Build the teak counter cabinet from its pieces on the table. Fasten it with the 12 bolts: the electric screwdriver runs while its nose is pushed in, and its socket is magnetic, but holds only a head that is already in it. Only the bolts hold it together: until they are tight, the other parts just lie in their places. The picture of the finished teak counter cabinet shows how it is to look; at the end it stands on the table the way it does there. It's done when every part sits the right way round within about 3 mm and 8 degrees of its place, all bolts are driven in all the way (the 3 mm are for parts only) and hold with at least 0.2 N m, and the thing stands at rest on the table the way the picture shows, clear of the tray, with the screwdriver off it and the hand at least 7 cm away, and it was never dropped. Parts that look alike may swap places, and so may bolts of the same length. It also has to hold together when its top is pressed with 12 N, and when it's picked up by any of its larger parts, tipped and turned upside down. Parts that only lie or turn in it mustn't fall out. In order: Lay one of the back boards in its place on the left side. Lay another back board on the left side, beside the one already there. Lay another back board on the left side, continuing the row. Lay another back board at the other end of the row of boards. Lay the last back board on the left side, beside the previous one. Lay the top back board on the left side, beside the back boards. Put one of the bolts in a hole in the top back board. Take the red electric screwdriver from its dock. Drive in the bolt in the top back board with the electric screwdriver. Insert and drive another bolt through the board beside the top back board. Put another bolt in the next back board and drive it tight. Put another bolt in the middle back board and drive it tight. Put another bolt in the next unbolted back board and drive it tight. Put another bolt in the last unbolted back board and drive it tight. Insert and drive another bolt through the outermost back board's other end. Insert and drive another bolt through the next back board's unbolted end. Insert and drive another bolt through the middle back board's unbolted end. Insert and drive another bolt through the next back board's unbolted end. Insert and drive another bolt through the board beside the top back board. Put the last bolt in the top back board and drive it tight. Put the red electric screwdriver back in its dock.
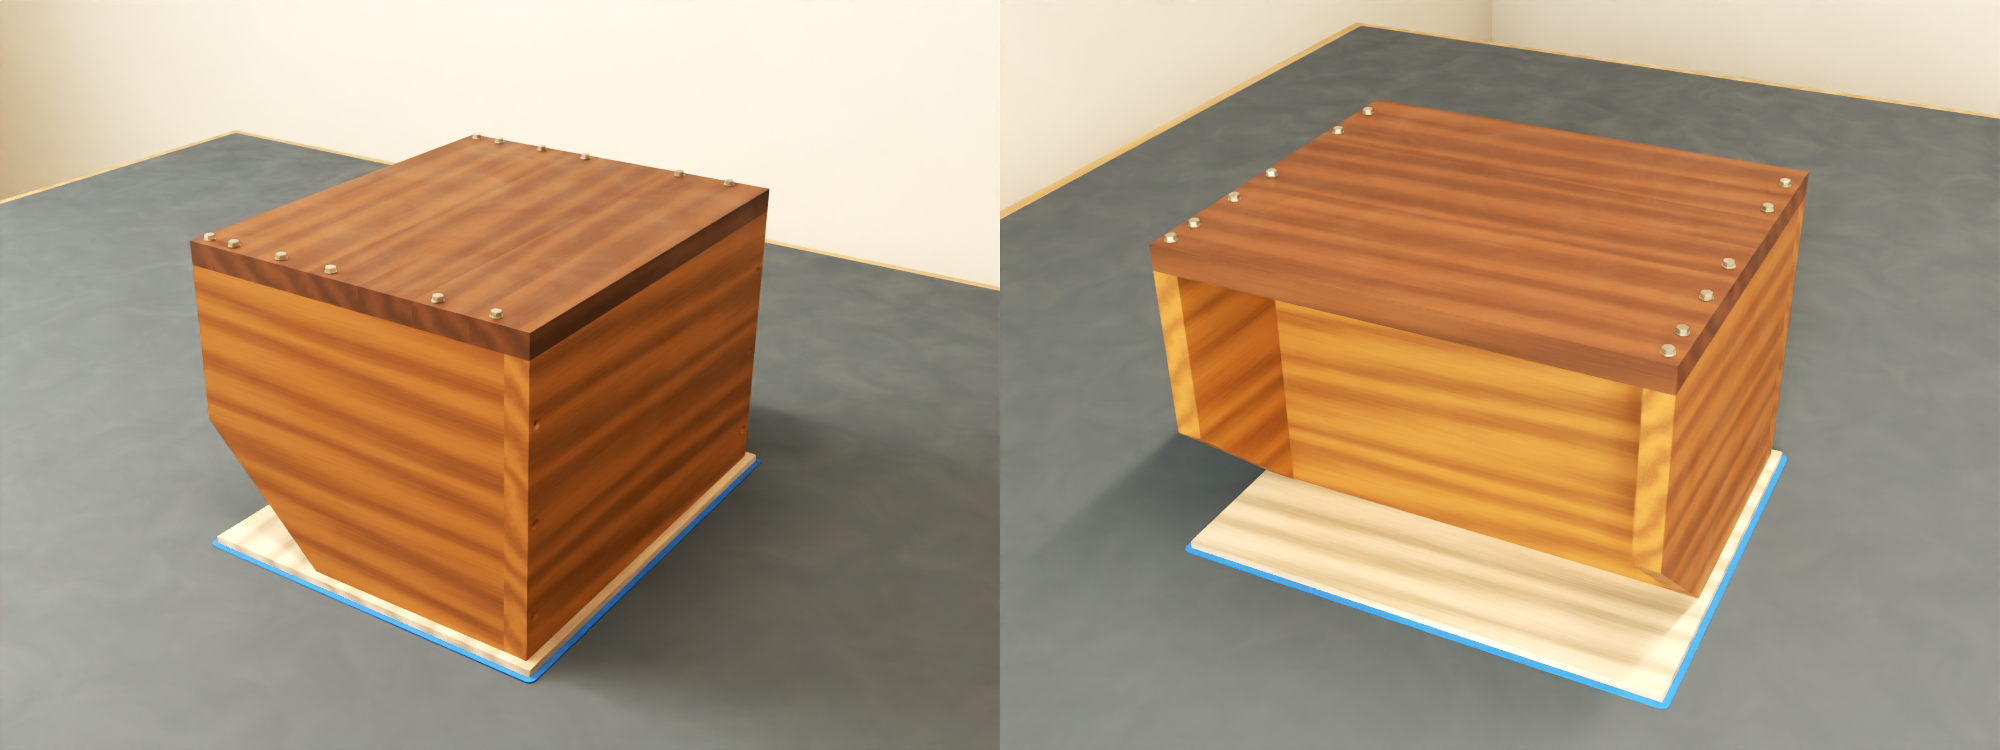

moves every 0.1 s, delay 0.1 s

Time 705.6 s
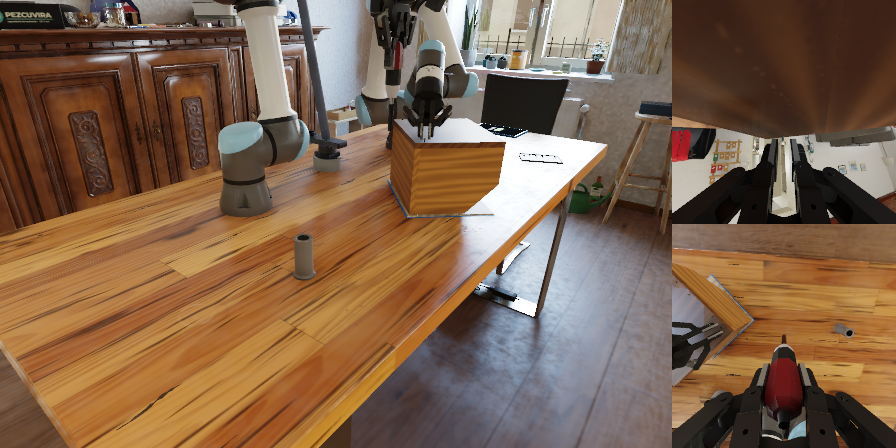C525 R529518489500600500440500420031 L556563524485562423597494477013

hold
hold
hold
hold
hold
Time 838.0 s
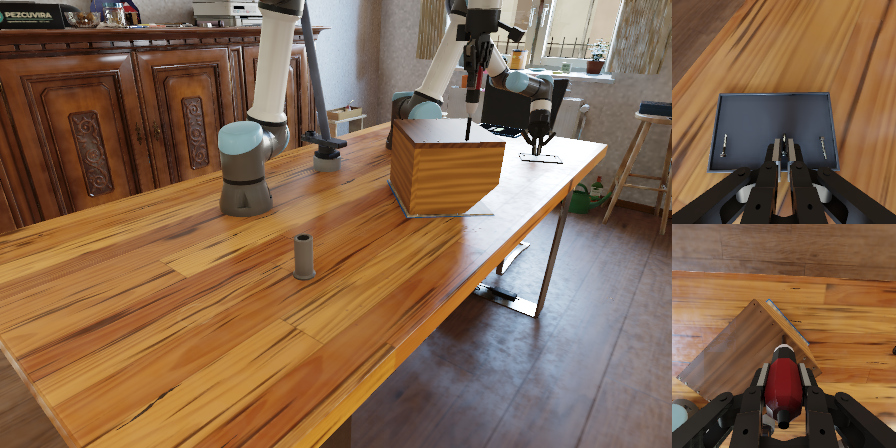C525 R583532523501600499439500421030 L697615663486584448403500526006

hold
R500505500
hold
hold
hold
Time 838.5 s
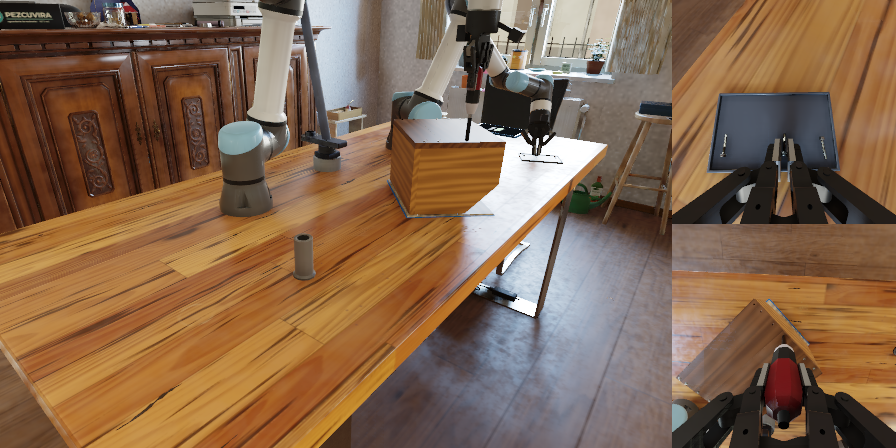C525 R583533523501600500439500421030 L697615663486584448403500526006

hold
R500504501500501500500
hold
hold
hold
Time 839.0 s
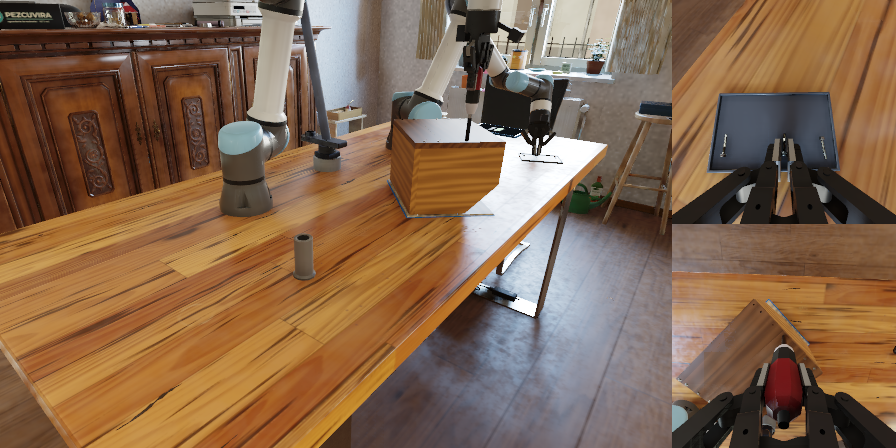C525 R583533524501600499438500422030 L697615663486584448403500526006

R501505500
hold
R500504500
hold
R500499500500500500500
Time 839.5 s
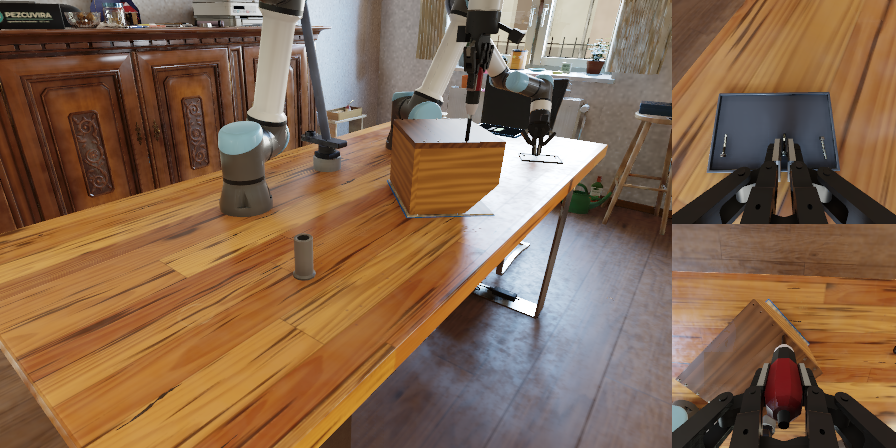C525 R583533523500600499438500421030 L697615663486584448403500526006

hold
hold
hold
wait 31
R500501500 L500499500
R501499500 L500496500
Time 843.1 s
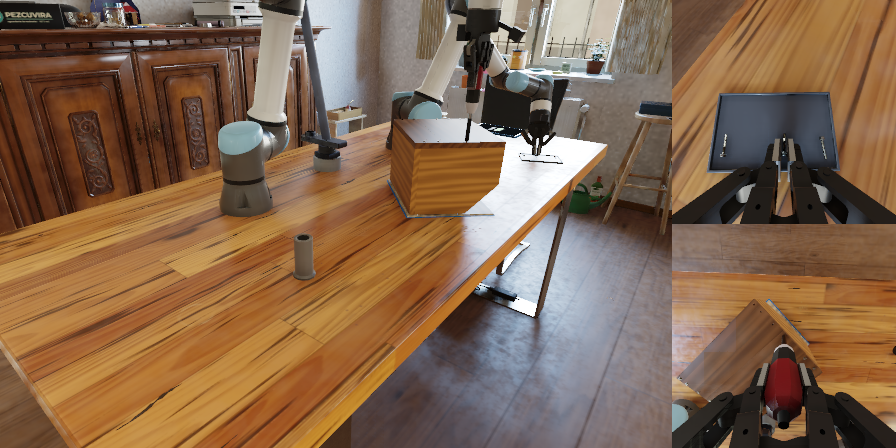C525 R583532523500600499438500421030 L697615663486584448403500526006

R500496499500499500500 L498491498
R500490498 L494487494501501498500
R498484493 L490482488502502496500
R496483486 L486478482503503495500
R494483478 L482476475504504494500
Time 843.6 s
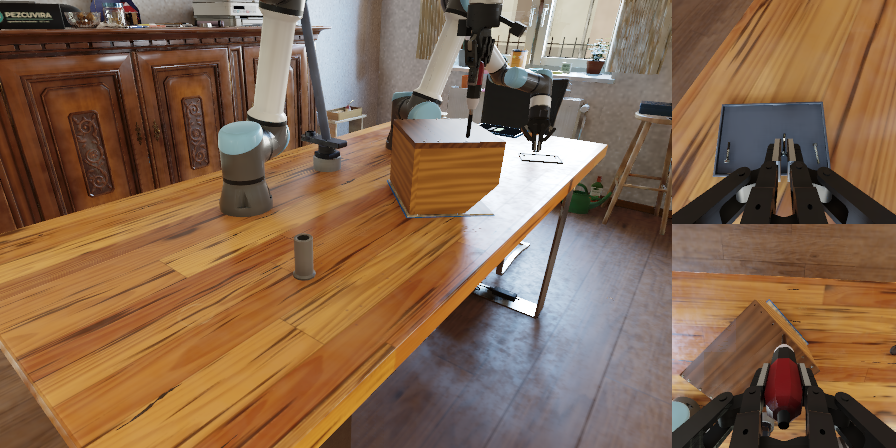C525 R583529522500600499439500421030 L695609660488585449404503527006

R491485469 L477475469505505493500
R489487461 L475474466505505492500
R487491454 L473472464505506491500
R487493453 L473474464505506491500
R487492451500500500500 L473473463505506491500
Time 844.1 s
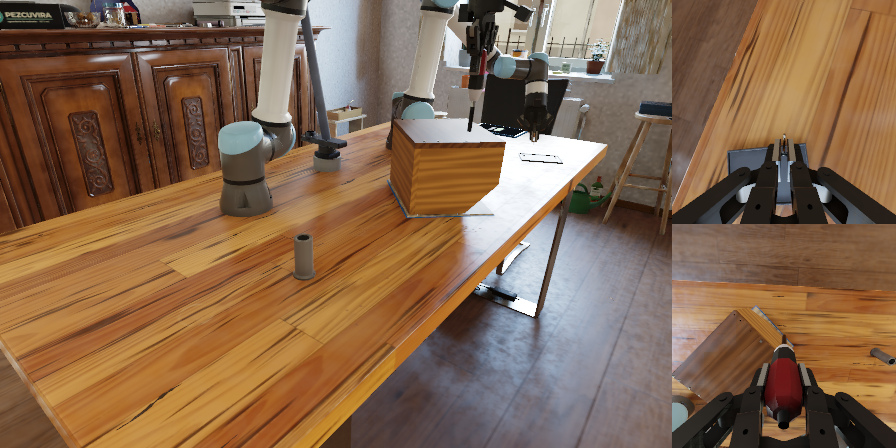C525 R578522504500600500439500421030 L682595644496590457408513536006

R487492452500499500500 L474474464505506491500
R487494451 L473474463505506491500
R488495455 L472475464506506492500
R489495461 L472474463506506492500
R492496471 L473475464506506492500
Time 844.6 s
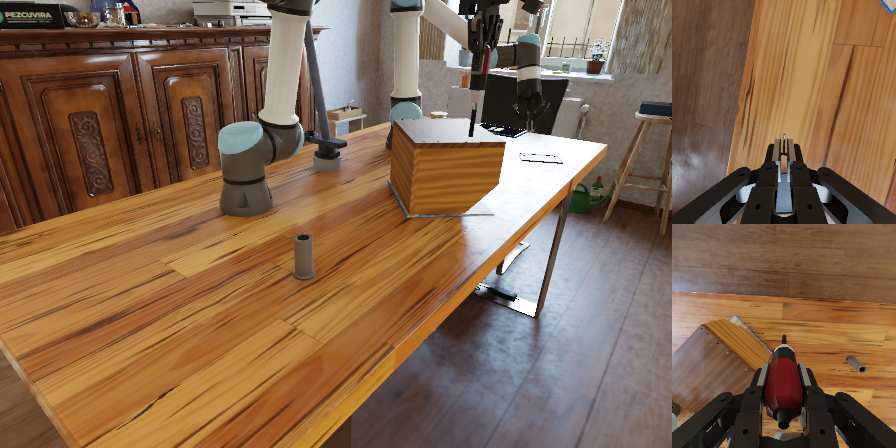C525 R571519481501600500440501420030 L669583625507594466415523547006

R495497480 L473477464506506492500
R497498488 L473478462506506493500
R499499495 L472482462507506493500
R500499499 L471487461507507493500
L469490459507507493500
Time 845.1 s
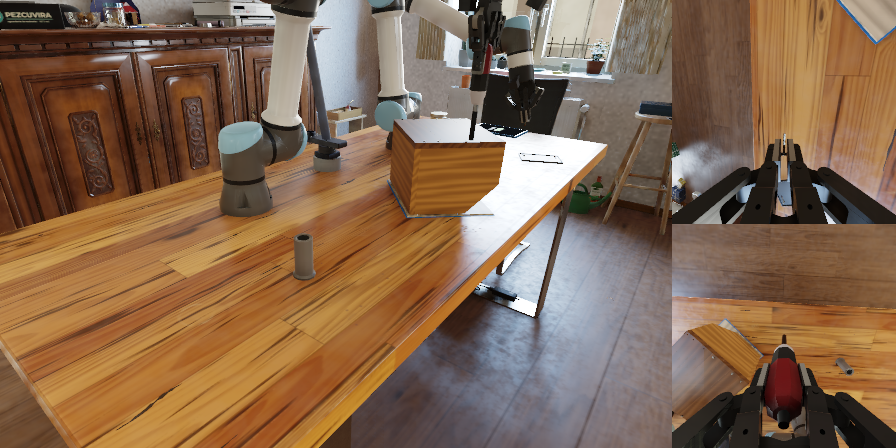C525 R568517469500600500440500420030 L654570605518595476424529559006

L468491458507506494500
L468492458508506494500
L469493459508506494500
L470493460508506494500
L469493460508506494500
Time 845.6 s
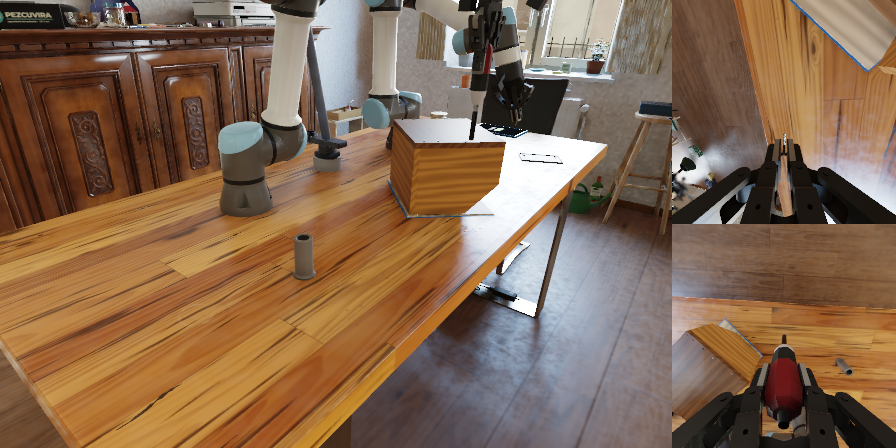C525 R568517469500600500440500420030 L637564583528595488436528571006

L469492459508507494500
L469492459508507494500
L469492459509506495500
L469492458509505495500
L469493458509506495500
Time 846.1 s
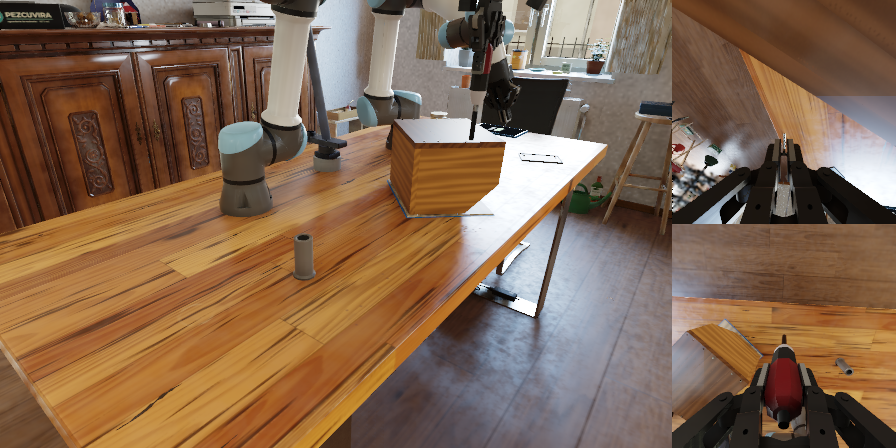C525 R568517469500600500440500420030 L619560559539592500449521583006

L468494458509506495500
L468494458509505496500
L469494460510505496500
L471496463509505496500
L475499468508505496500
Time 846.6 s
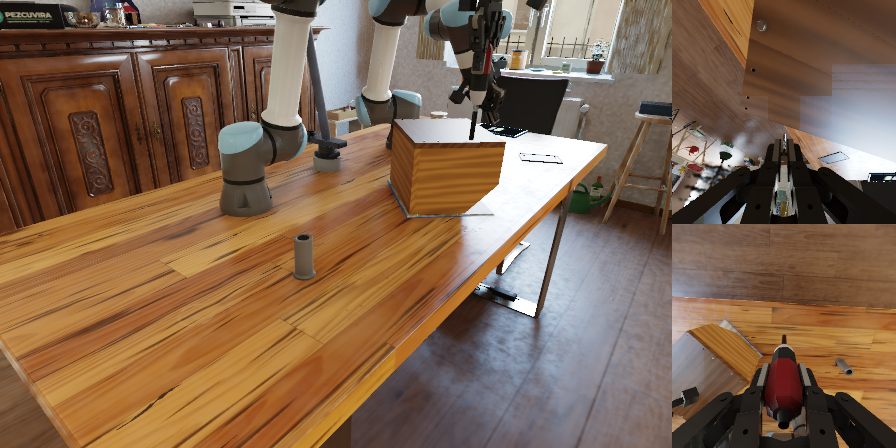C525 R568517469500600500440500420030 L602556537548587512459510591006

L480503475506504497500
L486507483504502499500
L493509490502501499500
L497510495501501500500
L499508498
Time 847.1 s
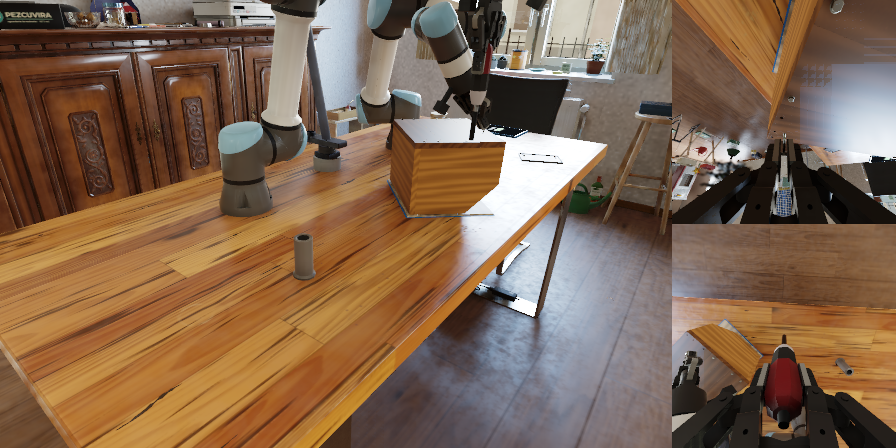C525 R568517469500600500440500420030 L592557525552583518464503593006

L500506500
L501502500500500500500
hold
L500500500
hold
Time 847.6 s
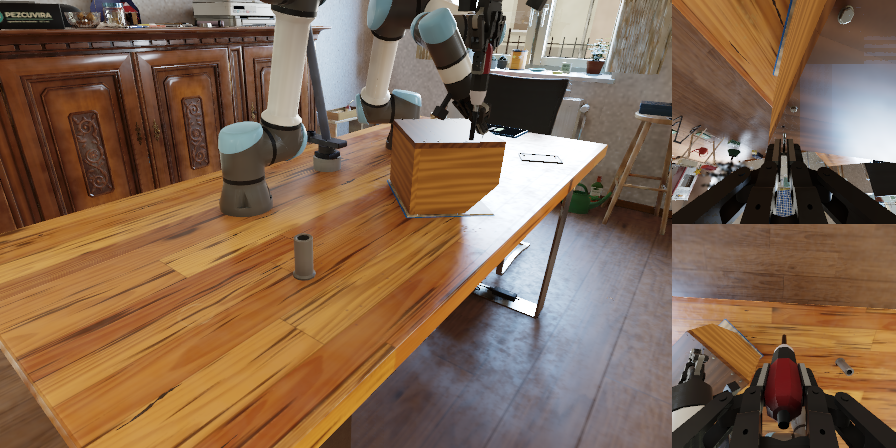C525 R568517469500600500440500420030 L592560524553583518465502594006

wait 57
L499501499500500499500
L498502498
L497502498
L497502498
L498502499
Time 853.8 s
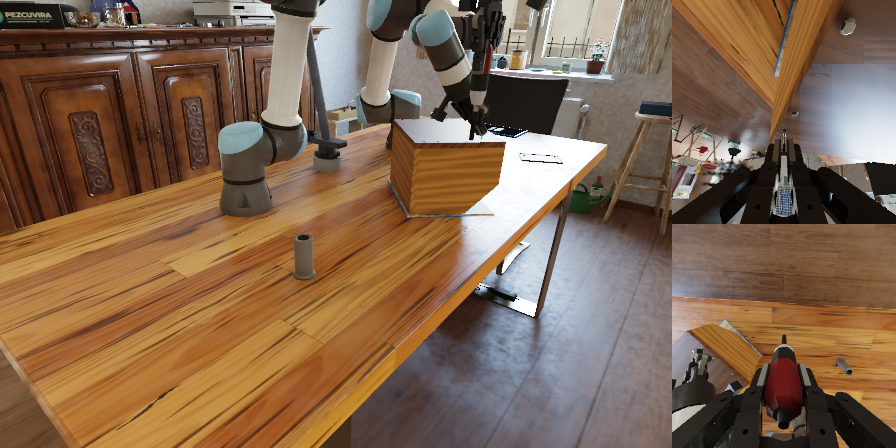C525 R568517469500600500440500420030 L591561523553583518465502594006

L499502500
L499502500
L500502499
hold
L500500500
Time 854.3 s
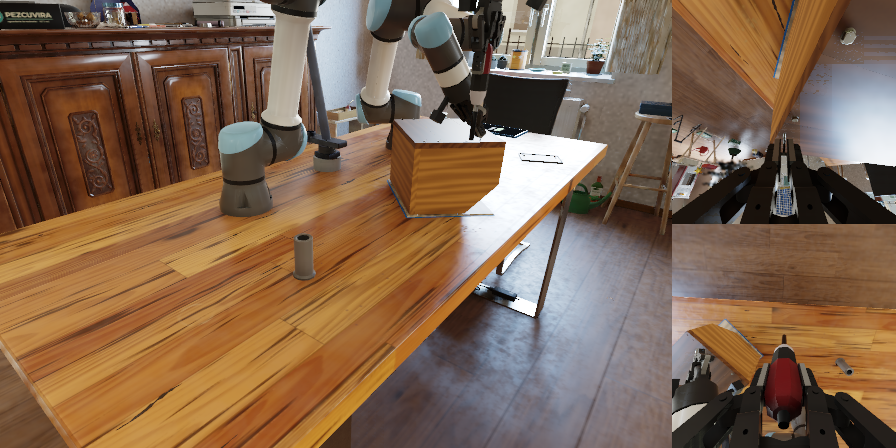C525 R568517469500600500440500420030 L590562523553583518465502594006

hold
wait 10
L500501500
L501503500
L502504501
hold
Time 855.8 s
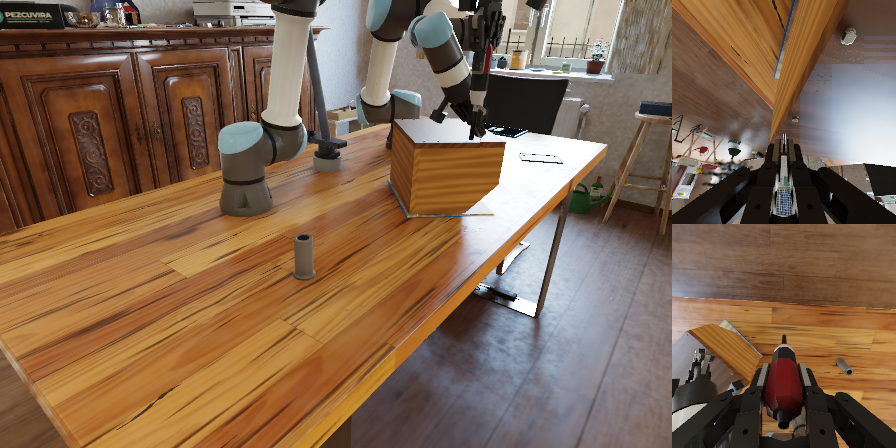C525 R568517469500600500440500420030 L590562523553583518465502594006

L503503501
hold
hold
L502502500501499499500
L501502500502499495500
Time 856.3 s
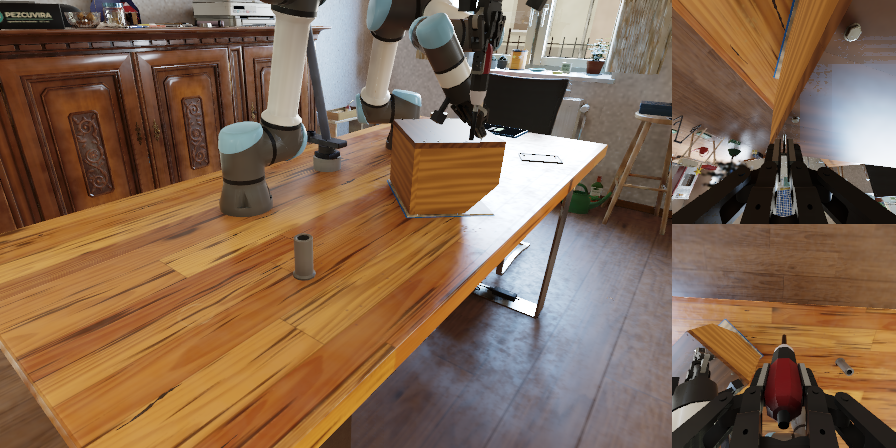C525 R568517469500600500440500420030 L591562523553583518465502594006

L500503500504500490500
L499503500505501487500
L499503500505500486500
L498502500505500485500
L498502499505500486500
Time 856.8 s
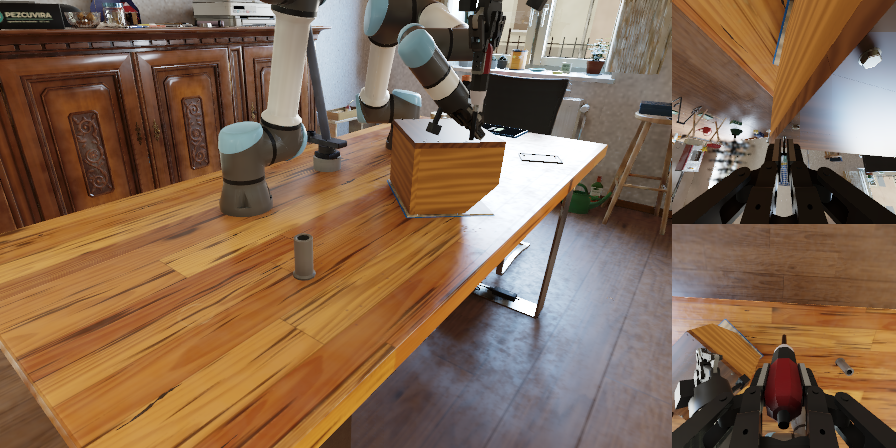C525 R568517469500600500440500420030 L590563523568570523465503594006

L500502500503500492500
L500501500501500497500
L501500500
R500499500
hold
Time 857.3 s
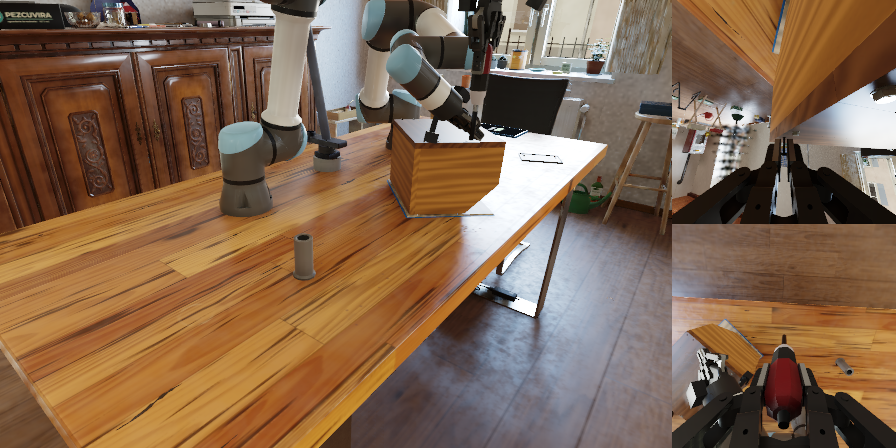C525 R568517468500600500440500420030 L589564523574562526465503594006

hold
hold
hold
hold
hold
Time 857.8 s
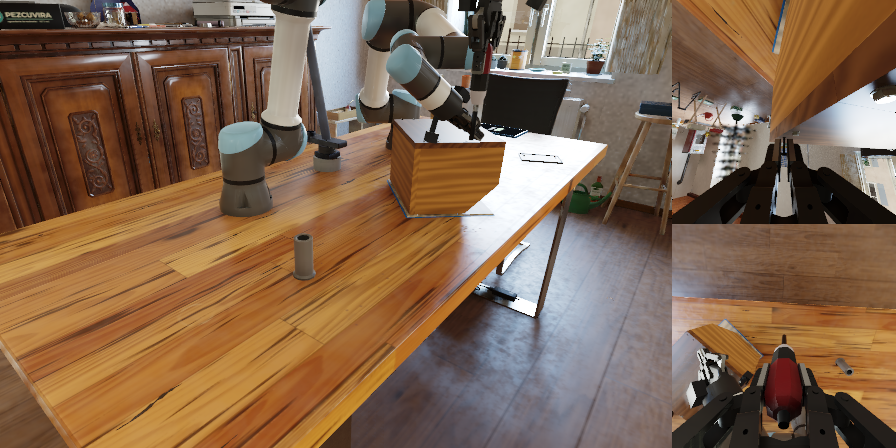C525 R568517469500600500440500420030 L589564523574562526465503594006

hold
hold
L500500500
L500500500500500500514
L500500500500500500507
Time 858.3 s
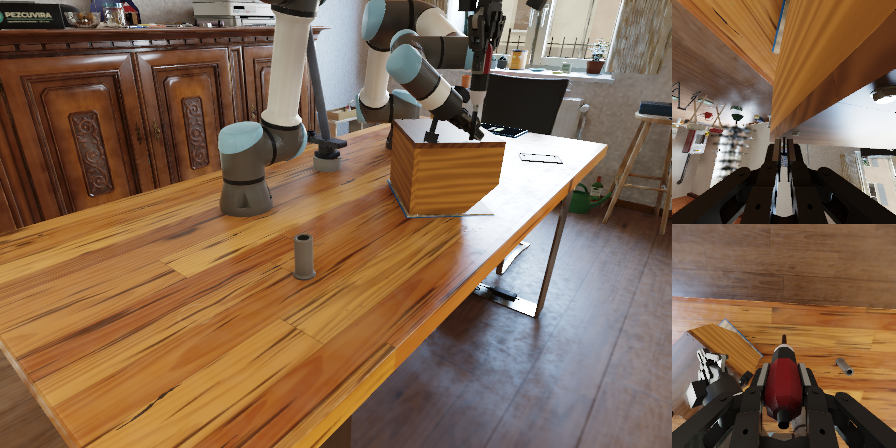C525 R568517469500600500440500420030 L589564523574562526465503594006

hold
hold
hold
hold
hold
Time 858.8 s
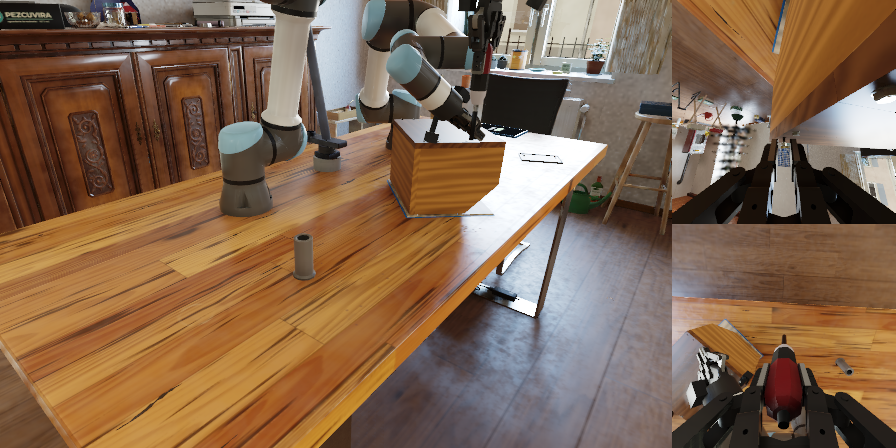C525 R568517469500600500440500420030 L589564523574562526465503594013

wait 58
R501499501
R503499506 L499497500
R505500512 L499494501
R509500520 L502491504499500500500
R512500527 L507491508497499501497
R516500536 L513491515494498502500
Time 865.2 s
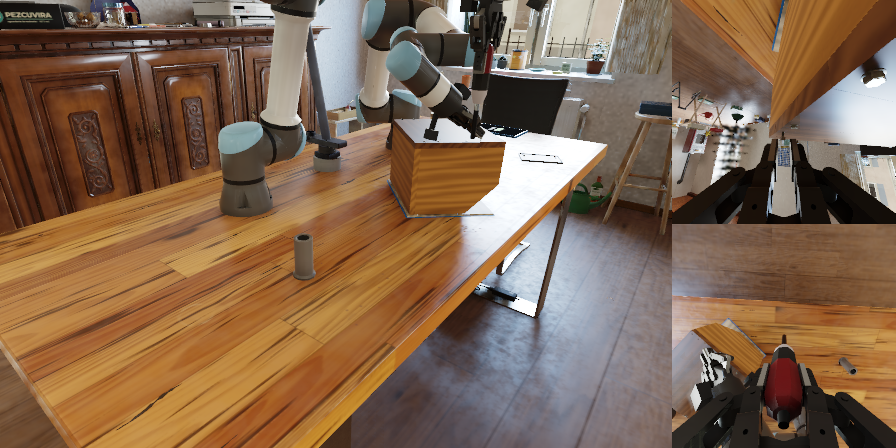C525 R570518474500600500440500420030 L589562523574562525465503594013

R519501542 L519492521492498503500
R520502545 L527494528490498503500
R521502545 L532497533488497504500
R522502546 L535499535487497505500
R523502547 L536500537487497505500
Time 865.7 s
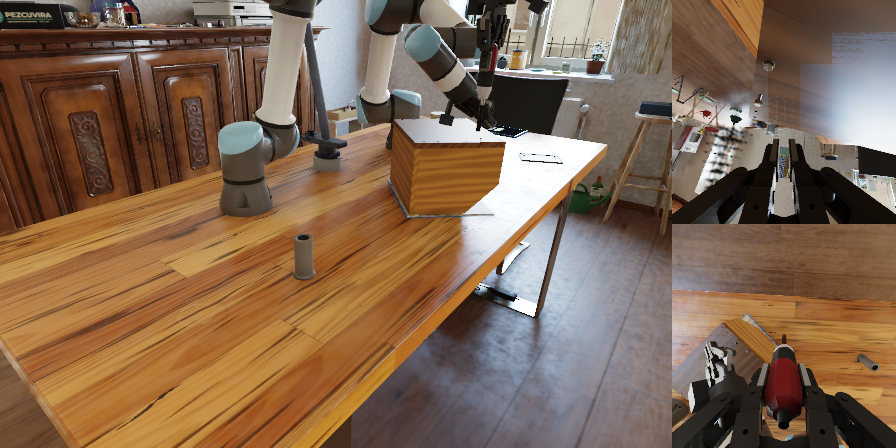C525 R581519495500600499440500420030 L601558536570569518461516591010

R521503544 L535501538488496505500
R519505540 L535501538488496505500
R515508533 L534501537488496505500
R512511525 L534501538488495506500
R507511516 L534501538489495506500
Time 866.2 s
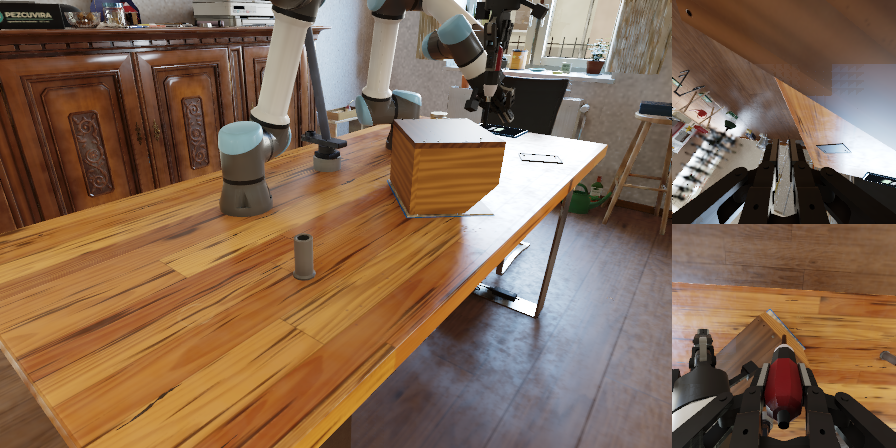C525 R590521516500600500440500420030 L618559554563577507453531583010

R504511509 L534501538489495506500
R502510504 L534501538489495506500
R500507500 L535500537489495506500
L535500537489495507500
L535500537490495507500
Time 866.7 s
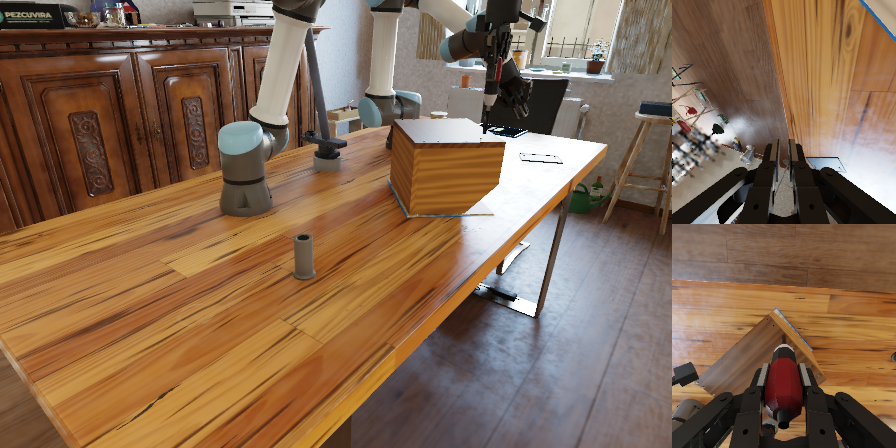C525 R593527522500600500440500420030 L639559576553585493441542569010

R500499500 L534501537490494507500
L533503536490494508500
L531506535491495508500
L531511536491494508500
L531516535491494509500
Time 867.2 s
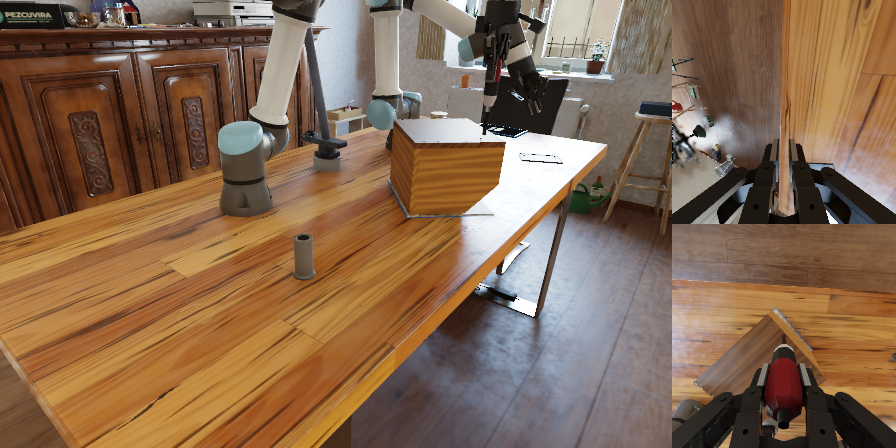C525 R593528522501600500440500420030 L657561596541589481429544554010

L532520534491494509500
L531522534491494509500
L530523535492494509500
L530524534492494509500
L531526535492494510500
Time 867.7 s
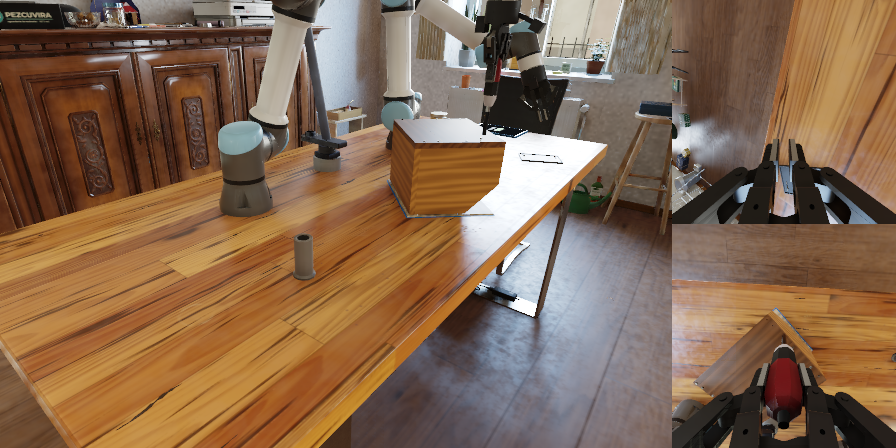C525 R593528522501600500440500420030 L672570613530591471418540540010

L530526535493494510500
L529525533493494510500
L529525533493494510500
L531526534493495510500
L530525534494495511500
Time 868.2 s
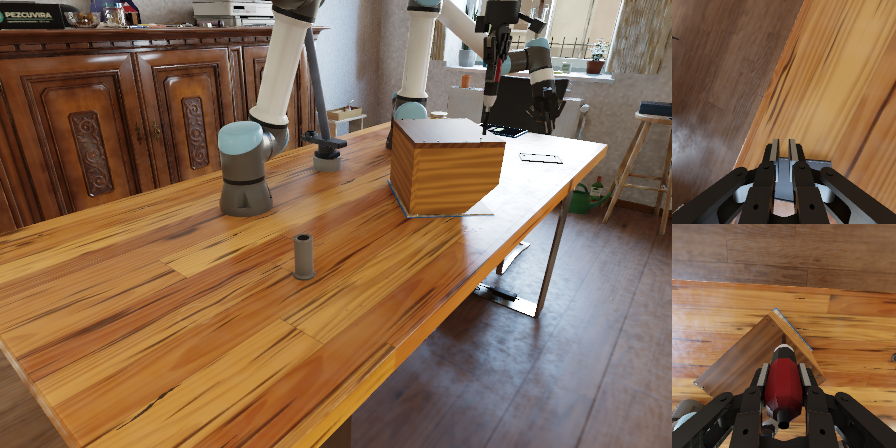C525 R593528522501600500440500420030 L690585633515590459407526524010

L529524533494494511500
L528522532494494510500
L527523532495495510500
L524524528496496509500
L519524523496496507500
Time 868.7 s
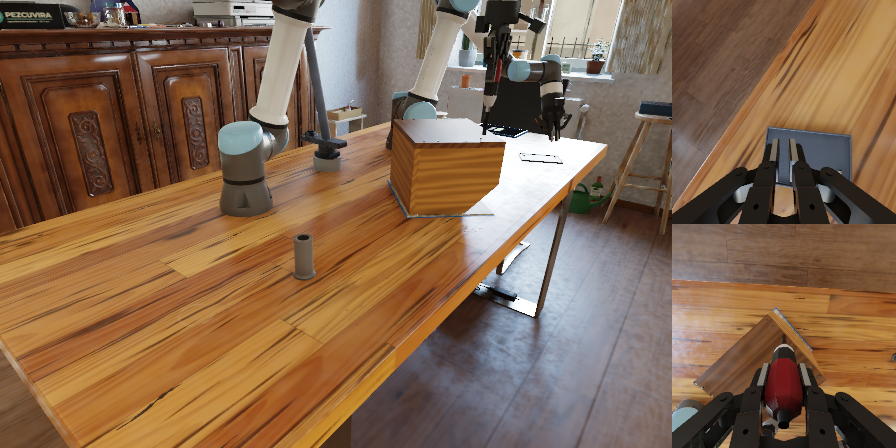C525 R593528522501600500440500420030 L706598651501587450401509513010

L513521517497497505500
L508517510499498503500
L505513505
L502508501500500500500
L500504500
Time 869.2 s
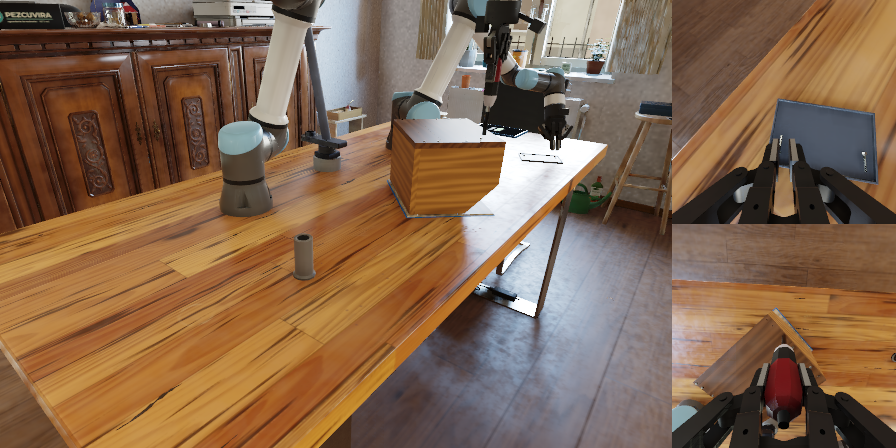C525 R593528522500600500440500420030 L713609659496584446400500508010

hold
R500499500
hold
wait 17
L500501500
L501502500500499500500
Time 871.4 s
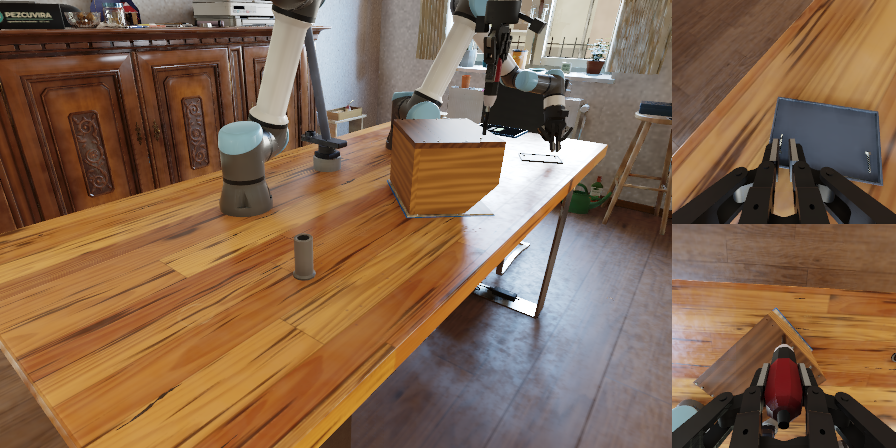C525 R593528522500600500440500420030 L713610659496584446400501509010

L502504500
L503505500
L502505500500499500500
L502505500
L501504500
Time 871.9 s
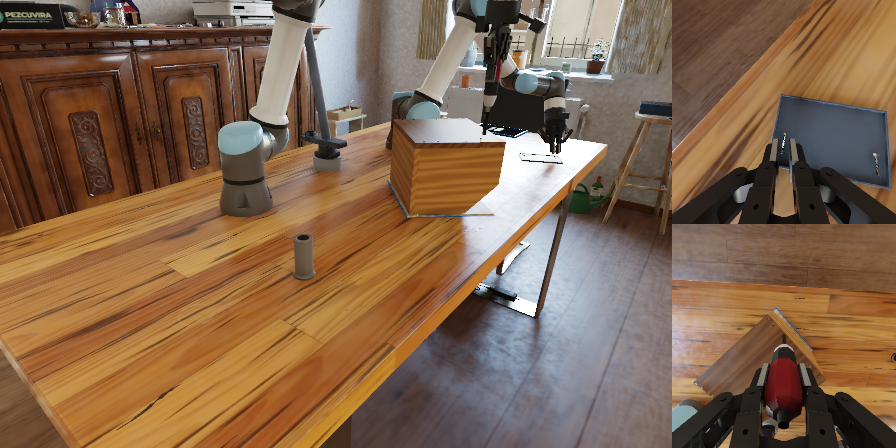C525 R593528522500600500440500420030 L714612659496584446400500507010

L500503500
L499502500
L499502500
L498502500
L498503500
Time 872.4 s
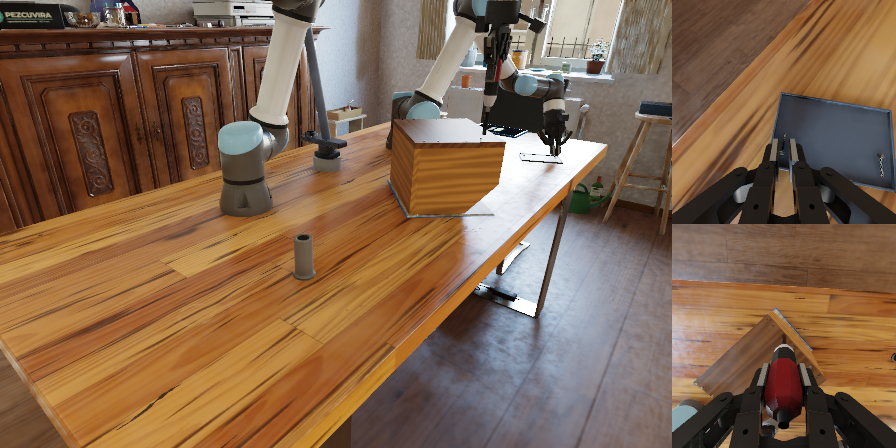C525 R593528522500600500440500420030 L713614659497584446400500507010

L498503500
L498503500
L499502500
L500503500
L500500500
